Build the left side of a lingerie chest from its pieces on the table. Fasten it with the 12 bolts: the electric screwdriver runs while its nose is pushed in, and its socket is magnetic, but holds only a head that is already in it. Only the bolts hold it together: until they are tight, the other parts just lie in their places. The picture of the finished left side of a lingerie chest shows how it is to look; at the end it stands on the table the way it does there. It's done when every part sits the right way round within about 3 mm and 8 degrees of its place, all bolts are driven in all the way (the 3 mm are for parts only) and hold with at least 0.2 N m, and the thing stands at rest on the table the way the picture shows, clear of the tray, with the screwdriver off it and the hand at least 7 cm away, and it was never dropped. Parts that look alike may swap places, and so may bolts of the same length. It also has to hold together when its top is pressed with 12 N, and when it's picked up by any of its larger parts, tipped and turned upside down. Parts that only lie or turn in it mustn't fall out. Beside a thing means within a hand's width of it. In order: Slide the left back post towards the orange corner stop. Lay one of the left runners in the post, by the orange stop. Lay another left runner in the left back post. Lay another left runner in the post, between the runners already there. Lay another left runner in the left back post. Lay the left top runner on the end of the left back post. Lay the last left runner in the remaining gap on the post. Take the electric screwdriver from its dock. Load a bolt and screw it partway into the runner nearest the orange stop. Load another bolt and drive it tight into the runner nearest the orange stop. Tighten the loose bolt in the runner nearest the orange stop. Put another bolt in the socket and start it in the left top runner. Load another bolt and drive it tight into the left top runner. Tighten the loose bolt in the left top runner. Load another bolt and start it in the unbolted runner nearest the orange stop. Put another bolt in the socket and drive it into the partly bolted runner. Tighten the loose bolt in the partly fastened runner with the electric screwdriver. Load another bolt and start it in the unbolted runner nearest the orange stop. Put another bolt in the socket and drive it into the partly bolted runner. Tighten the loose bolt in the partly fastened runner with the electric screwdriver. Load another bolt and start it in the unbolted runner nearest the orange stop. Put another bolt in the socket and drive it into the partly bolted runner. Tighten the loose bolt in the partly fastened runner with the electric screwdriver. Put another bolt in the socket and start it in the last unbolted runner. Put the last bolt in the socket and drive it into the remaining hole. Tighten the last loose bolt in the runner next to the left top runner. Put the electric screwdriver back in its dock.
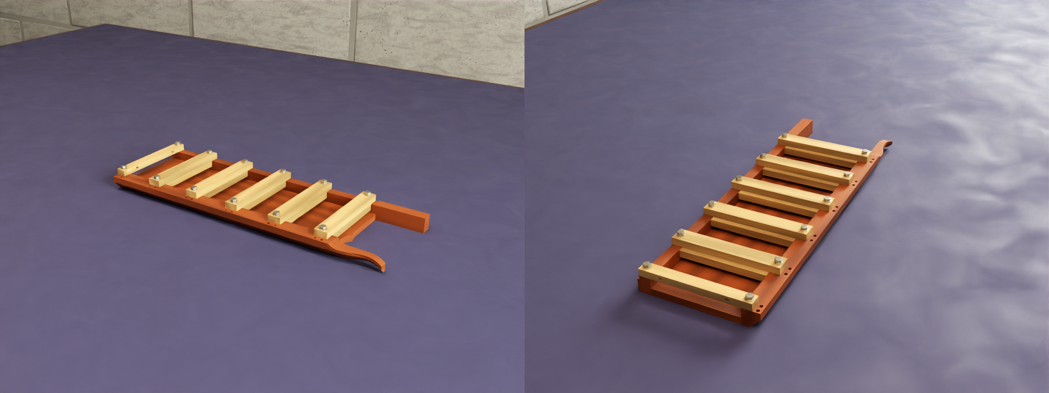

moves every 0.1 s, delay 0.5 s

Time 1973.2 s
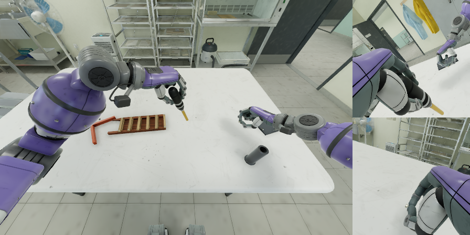C550 R570611337447583517482470594000t518538606i519551608m507543570r490541562e622551242 L500565327534592520420540456022t515476624i524438625m506439626r490457556e411572277 E500550

R455501495505508516500
R458503497505508515500
R460503499505508515500e452555479
R465502500504508514500e446551476
R469501499504508513500
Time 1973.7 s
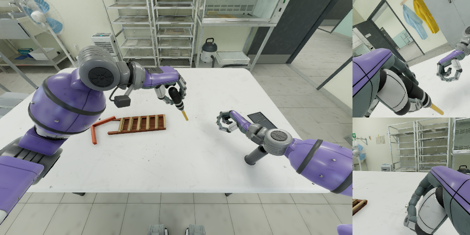C550 R543612333429564530504462592000t518538606i519551607m507543570r490541562e615571237 L501567325535592520419540456022t515476624i524438625m506439626r490457556e411575276 E500550

R475500500504507511500
R481500502503506509500
R485498504502504505500 Li498510496
R486497504
R491498503
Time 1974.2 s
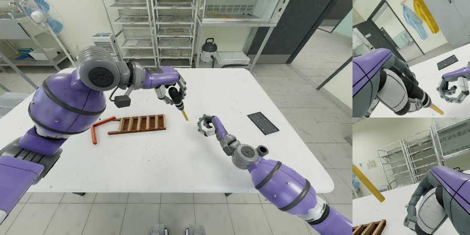C550 R522610334420541544528459587000t518538606i519551607m507543570r490541562e591595228 L500565327534592520420540456022t515476624i524438625m506439626r490457556e411572277 E500550

hold
hold
hold
hold
hold
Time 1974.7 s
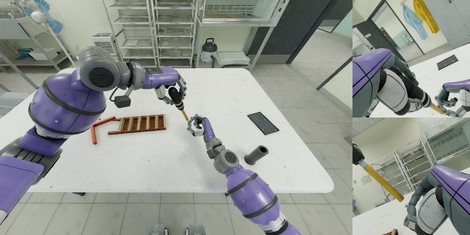C550 R513609335420530552538459583000t518538606i519551607m507543570r490541562e576603225 L500565327534592520420540456022t515476625i524438625m506439626r490457556e411572277 E500550

hold
hold
hold
hold
Li498509497
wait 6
R501499500500500501500
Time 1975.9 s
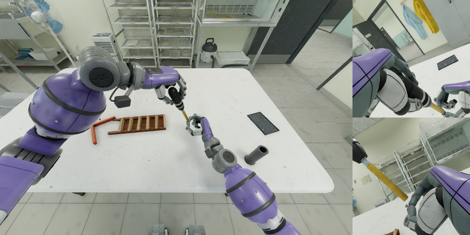C550 R512609335420530552538459583000t518538606i519551607m507543570r490541562e576603225 L500565327534592520420540456022t515476625i524438625m506439626r490457556e411572277 E500550

R503498500501499502500
R504497499502498502500
R503496499
R502496499500500501500
hold
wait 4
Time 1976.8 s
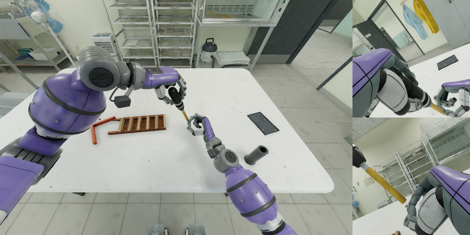C550 R514607335418528551537458583000t518538606i519551607m507543570r490541562e575603223 L500565327534592520420540456022t515476624i524438625m506439626r490457556e411572277 E500550

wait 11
R500500501
hold
R500499501
R500498500
R500497500
R500498499
R500498499
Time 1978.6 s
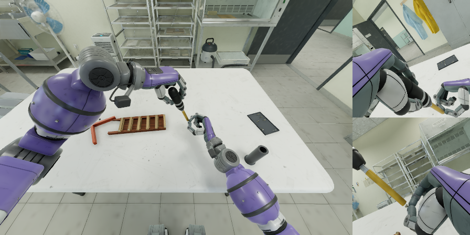C550 R514607335419528551538459583000t518538606i519551607m507543570r490541562e575603224 L500565327534592520420540456022t515476624i524438625m506439626r490457556e411572277 E500550

hold
hold
R501499500
hold
hold
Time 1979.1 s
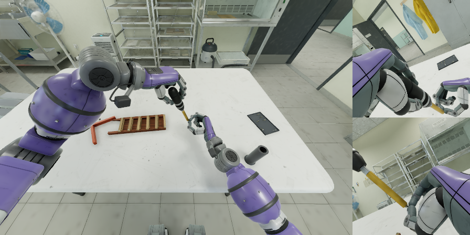C550 R514606335419528551538459583000t518538606i519551607m507543570r490541562e577602224 L500565327534592520420540456022t515476625i524438625m506439626r490457556e411572277 E500550

hold
hold
hold
hold
hold
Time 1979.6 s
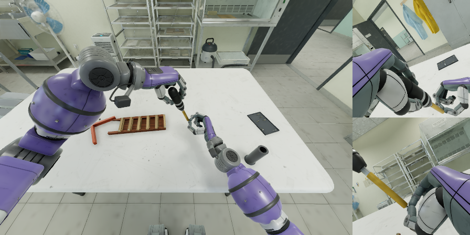C550 R514606335419528551538459583000t518538606i519551607m507543570r490541562e577602224 L500565327534592520420540456022t515476625i524438625m506439626r490457556e411572277 E500550

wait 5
R499500500501500501500
R499500500501499502500
R499501500501498505500
R499501501502497509500
R499502501503497512500
R498502501503497514500
R499502500503497515500
R499501500504497514500
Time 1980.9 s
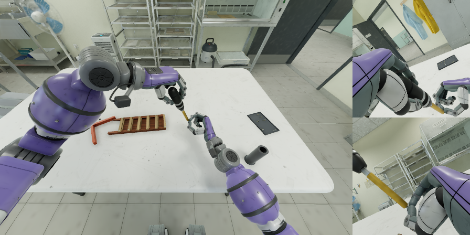C550 R514605335417524550538459583000t518538606i519551607m507543570r490541562e572604223 L500565327534592520420540456022t515476625i524438625m506439626r490457556e411572277 E500550

R499501500503497511500
R499501501501498506500
Lm500512494
hold
hold
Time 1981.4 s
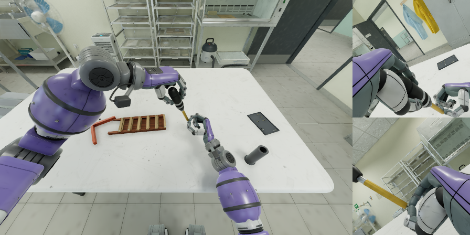C550 R513606335411503546542464583000t518538606i519551607m507543570r490541562e555607220 L500565327534592520420540456022t515476625i524438625m506439626r490457556e411572277 E500550

hold
Li499508497
hold
hold
Rt499501500 Lt502477494
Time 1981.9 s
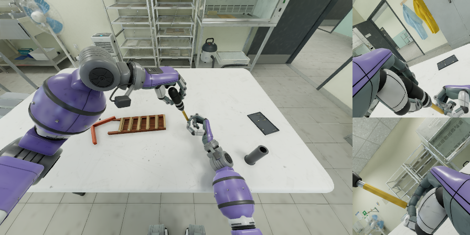C550 R513606336410496544543466584000t518538606i519551607m507543570r490541562e550608222 L500565327534592520420540456022t515476625i524438625m507439625r490457556e411572277 E500550

hold
hold
Rt500501500
Lt502477493
hold
hold
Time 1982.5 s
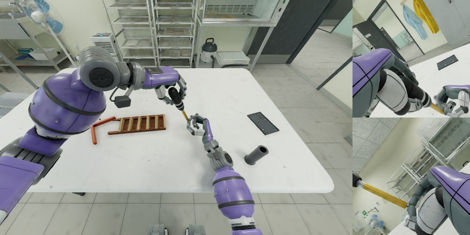C550 R513606336410496544543466584000t517538606i519551607m507543570r490541562e550608222 L500565327534592520420540456022t515476625i524438625m507439625r490457556e411572277 E500550

hold
hold
hold
hold
hold
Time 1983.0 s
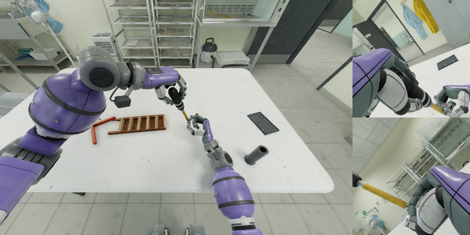C550 R513606336410496544543466584000t517538606i519551608m507543570r490541562e550608222 L500565327534592520420540456022t516476625i524438625m507439625r490457556e411572277 E500550

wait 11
Lm498512494
hold
hold
Lt501478494
Lm500511495
hold
Lt500478494
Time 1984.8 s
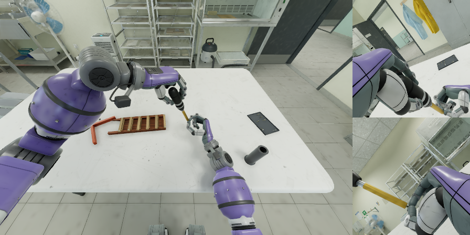C550 R513606336410496544543466584000t517538606i519551608m507543570r490541562e550608222 L500565327534592520420540456022t516475624i524438625m506439625r490457556e411572277 E500550

hold
hold
hold
hold
hold
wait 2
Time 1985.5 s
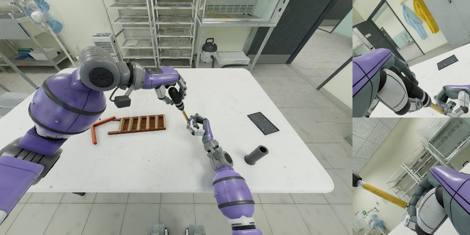C550 R513606336410496544543466584000t517538606i519551608m507543570r490541562e550608222 L500565327534592520420540456022t516475625i524438625m505439625r490457556e411572277 E500550

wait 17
Rt500501500i500499500 Lt500477494
Rt500499500i500501500
Rt500498500
Rt500497500i500502500 Lt500478493
Rt500497500i499503500
Rt500494501i499508500r500500501 Lt501478493
Rt500495500i499509500m500500502r500500502
Rt500498500r500500503
Rm500500502r500500503
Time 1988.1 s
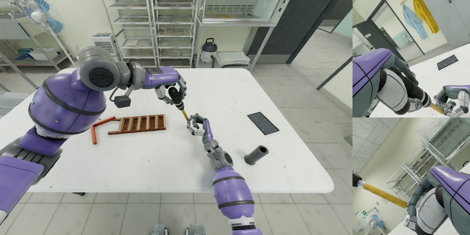C550 R513606336410496544543466584000t517537606i519552608m507543570r490541562e550608222 L500565327534592520420540456022t515475625i524438625m505439626r490457556e411572277 E500550

Rt500498500i499504500m499500502
Rt500494500i499506500m499500502
Rm500500502 L499499500
Lt502478494
Rt500498500i500502500m500500501 L499498500
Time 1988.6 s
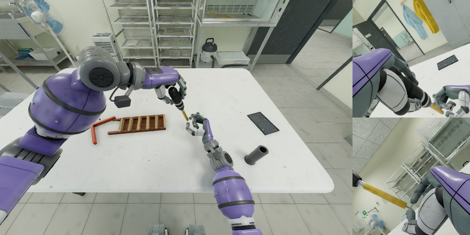C550 R513606336410496544543466584006t517532606i518561608m507543571r490541564e550608222 L500565327534592520420540456022t514475624i524438625m505439626r490457556e411572277 E500550

R502500499t499494501i499506500 L499496499
R505499497t500498500i500503500 L497493499
R508499495t499493500i499507499 L496490498
R508499495t499494500i499506500 L494490499
R498498502500497499500 L486496503
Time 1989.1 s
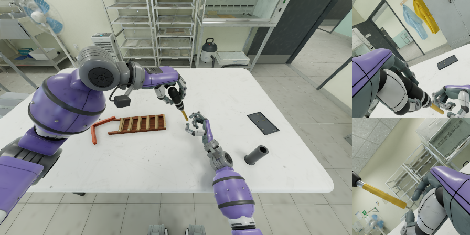C550 R513606336410496544543466584014t517526606i517567608m506543574r490541566e550608222 L500565327534592520420540456022t514475624i524438625m505439626r490457556e410572277 E500550

R485497511499493497500 L475503508
R474496521498489495500t500499500i500501500 L464508512i498509498
R469496525497487494500e525496544 L456509515
R468495527496485493500 L451509517
R467496526496485491500 L449509518i498509497
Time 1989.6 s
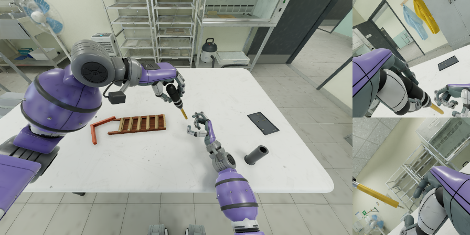C550 R515605334410496544543466584026t516518607i516576608m506543574r490541566e552607221 L498562326534592520420540456022t515475624i524438625m505439626r490457556e408570277 E500550

R468496525495486489500 L449509518
R468496523494487488500 L449509518
R469497522493487488500 L448508519
R468498521493488487500 L448509519
R468497521492490487500 L449509518
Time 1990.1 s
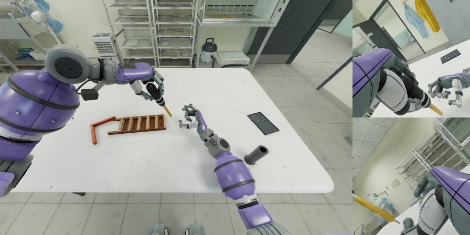C550 R501603344403506523520467592029t516517607i516577608m506543574r490541566e563604243 L477566333535592520420540456022t515475624i524438625m505439626r490457556e397568266 E500550

R467495522491491487500 L449510517500499500500
R467495521491493487500 L448511517
R467496520491494487500e481461543 L449513516500500500500
R469497518492495489500 L454517515
R472497516493497491500 L462521514
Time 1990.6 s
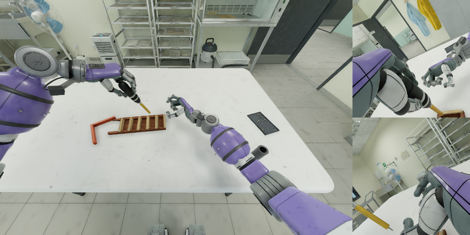C550 R484603355404527499492476597029t516517607i516577608m506543574r490541566e568591270 L450571343535592520420540456022t515475624i523438625m505439625r490457556e392566261 E500550

R478498513495498493500 L473523510
R483497511497499495500 L483524506
R492500506498500497500 L493521503
L498518502
L501510501
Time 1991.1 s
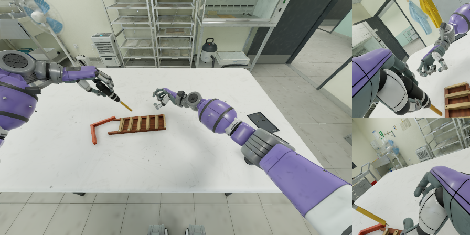C550 R467602364412544482477494597029t516517607i516577608m506543574r490541566e557574290 L425578351536591520420541456022t515475624i523438625m505439625r490457556e393564264 E500550

R500499500
hold
hold
hold
hold
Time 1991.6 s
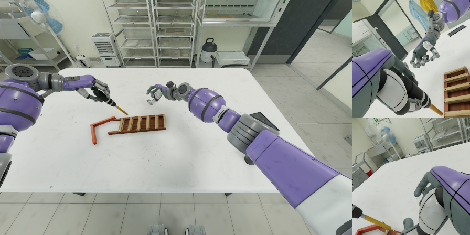C550 R462601368415549479476500597029t516517607i516577608m506543574r490541566e551570293 L419588354535591520420541456022t515475624i523438625m505439625r490457556e395565266 E500550

hold
hold
hold
hold
hold
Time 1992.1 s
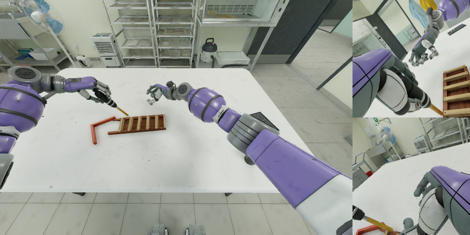C550 R462601368415549479476500597029t516517607i516577608m506543574r490541566e551570293 L419589354535591520420540456022t515475624i523438625m505439625r490457556e395566266 E500550

hold
Lt502477494
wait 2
Lt502477493
Li498510497
hold
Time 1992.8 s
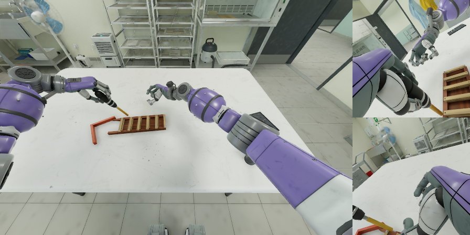C550 R462601368415549479476500597029t516517607i516577608m506543574r490541566e551570293 L419589354535591520420540456022t515475625i523438625m505439625r490457556e395566266 E500550

hold
hold
Lt502478493i499510496
hold
hold
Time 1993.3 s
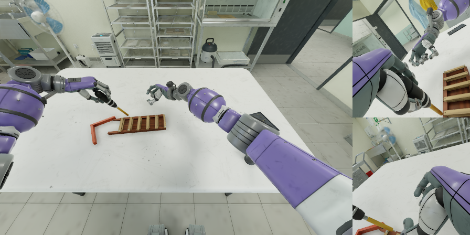C550 R462601368415549479476500597029t516517607i516577608m506543574r490541566e551570293 L419589354535591520420540456022t515475625i523438625m505439626r490457556e395566266 E500550

hold
hold
hold
hold
hold
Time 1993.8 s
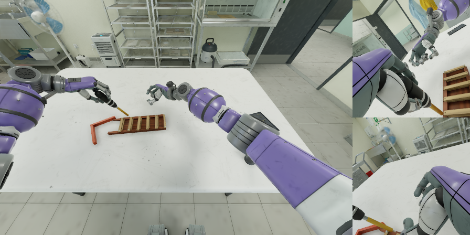C550 R462601368415549479476500597029t516517607i516577608m506543574r490541566e551570293 L419589354535591520420540456022t515475624i524438625m505439625r490457556e395566266 E500550

Lt501478494
hold
hold
hold
hold
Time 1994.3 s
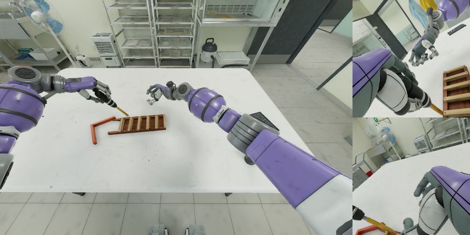C550 R462601368415549479476500597029t516517607i516577608m506543574r490541566e551570293 L419589354535591520420540456022t515475624i524438625m505439625r490457556e395566266 E500550

hold
hold
hold
hold
hold
hold
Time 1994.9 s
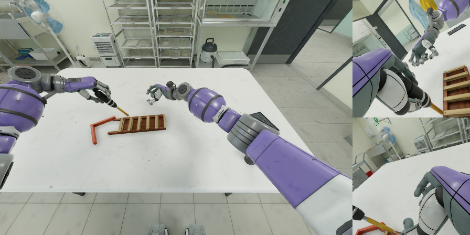C550 R462601368415549479476500597029t516517607i516577608m506543574r490541566e551570293 L419589354535591520420540456022t515475624i524438625m505439625r490457556e395566266 E500550

hold
hold
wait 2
L502500499m501511495
L503502498
L504502498
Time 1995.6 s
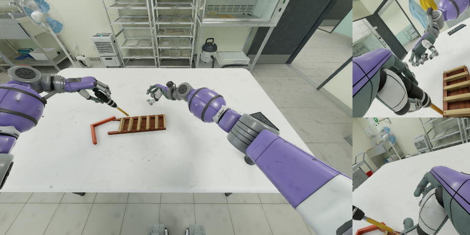C550 R462601368415549479476500597029t516517607i516577608m506543574r490541566e551570293 L419589354535591520420540456022t515475624i524438625m505439625r490457556e395566266 E500550

L504502498t501477493i498509497
hold
hold
hold
hold
hold
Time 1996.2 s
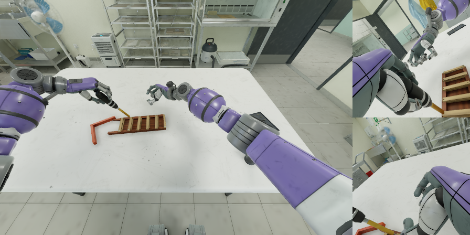C550 R462601368415549479476500597029t516517607i516577608m506543574r490541566e551570293 L420590353535591520420540456022t515476625i524438625m507439625r490457556e395567265 E500550

hold
hold
hold
hold
hold
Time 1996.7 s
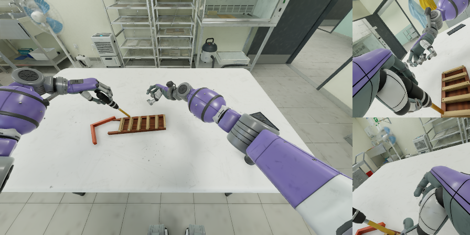C550 R462601368415549479476500597029t516517607i516577608m506543574r490541566e551570293 L421590353535591520420540456022t515476624i523438625m507439625r490457556e395567265 E500550

Lt502477493
hold
hold
hold
hold
hold
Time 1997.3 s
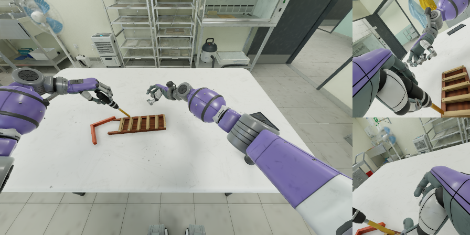C550 R462601368415549479476500597029t516517607i516577608m506543574r490541566e551570293 L421590353535591520420540456022t515476624i523438625m507439625r490457556e395567265 E500550

hold
hold
hold
hold
hold
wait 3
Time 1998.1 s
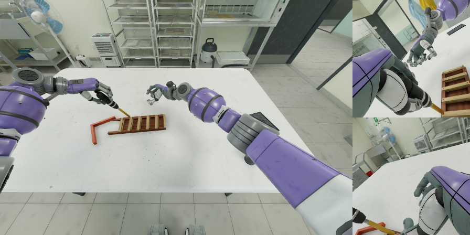C550 R462601368415549479476500597029t516517607i516577608m506543574r490541566e551570293 L421590353535591520420540456022t515476624i523438625m507439625r490457556e395567265 E500550

hold
hold
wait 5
Li499508498
hold
hold
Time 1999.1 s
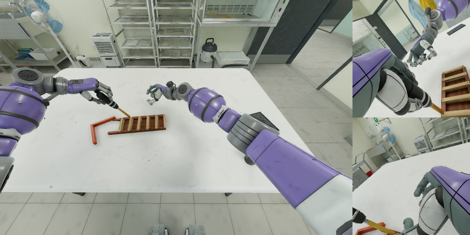C550 R462601368415549479476500597029t516517607i516577608m506543574r490541566e551570293 L421590353535591520420540456022t515476624i523438625m507439625r490457556e395567265 E500550

Li498509497
Lm498512495
hold
hold
hold
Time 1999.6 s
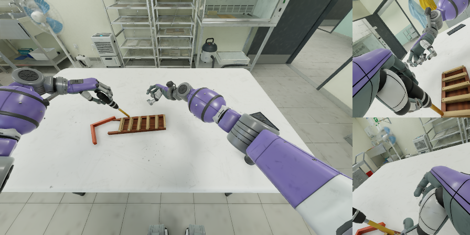C550 R462601368415549479476500597029t516517607i516577608m506543574r490541566e551570293 L421590353535591520420540456022t515475624i524437625m507438626r490457556e395567265 E500550

hold
hold
L499499501
hold
L499500501
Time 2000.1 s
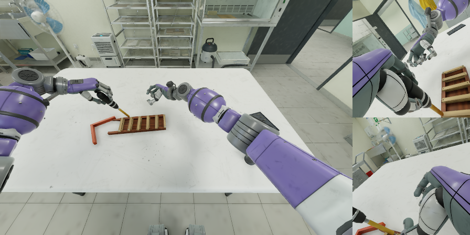C550 R462601368415549479476500597029t516517607i516577608m506543574r490541566e551570293 L421590353535591520420540456022t515475624i523437625m505439626r490457556e395567265 E500550

hold
L499500501
L499501501t501478494
L499502501
L500502500
L500501500
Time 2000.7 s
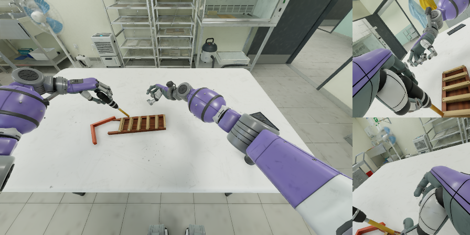C550 R462601368415549479476500597029t516517607i516577608m506543574r490541566e551570293 L420591353535591520420540456022t515475624i523437625m505439626r490457556e395567265 E500550

Lm501511495
hold
hold
Lt500477493
hold
